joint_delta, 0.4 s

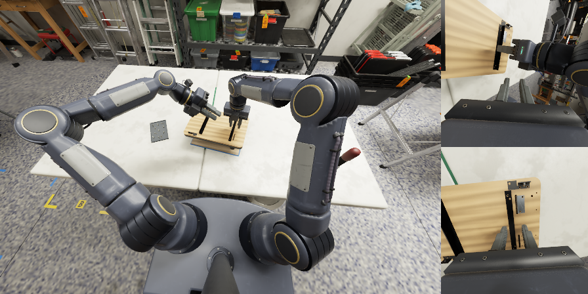R joints -26 49 -2 77 -19 64 45, 525 -19 128, 0 -1 -100, -18 -98 1, 31. L joints 46 46 73 97 -16 56 -155, 468 67 245, 0 -79 -62, 0 -62 79, 21. Torso joints 456. Base. Camera 42 8 695, 52 5 -85, 10 -100 0

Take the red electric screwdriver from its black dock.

R490481502482505539498500 B500500500
